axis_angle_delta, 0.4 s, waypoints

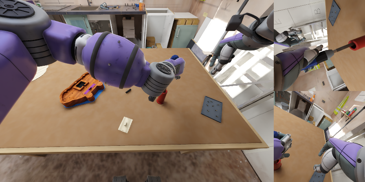R 481 -293 1030, 0 0 -100, 94 -34 -1, 20, tips 15 22 124, 15 72 125, 6 44 74, -10 40 66. L 548 -135 994, 93 11 -35, -11 99 1, 0, tips 64 -97 80, 21 -54 89, 5 -47 84, -11 -43 76. Base. Head 0 50. Camera 181 0 1245, 64 0 -77, 0 -100 0

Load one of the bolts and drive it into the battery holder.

right position: 0.0 0.0 0.1; rotation: 0.09 -0.81 -0.59 0.3; gripper: 2.1; thumb: 0.0 -0.1 0.0; index: 0.0 0.0 0.0; middle: 0.0 0.0 0.0; ring: 0.0 0.0 0.0
left position: 0.0 0.0 5.1; rotation: -0.73 0.63 0.26 0.4; gripper: 0.0; thumb: 0.1 0.1 0.1; index: 0.1 0.2 -0.3; middle: 0.0 0.1 -0.4; ring: 0.0 0.0 -0.4
base: 0.0 0.0 0.0
head: 0.0 -0.1
